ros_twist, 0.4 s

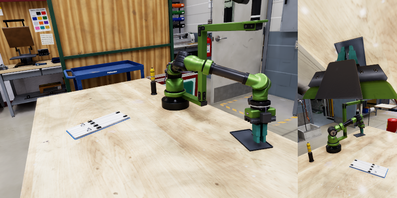R -32 556 31, 5 14 -99, 94 -35 0, 13. Camera 621 1013 473, -38 -86 -33, -90 43 -8

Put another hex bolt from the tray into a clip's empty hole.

twist: {linear: {x: -0.006, y: -0.012, z: 0.000}, angular: {x: 0.38, y: -0.14, z: 0.00}}
gripper: {position: 0.013}
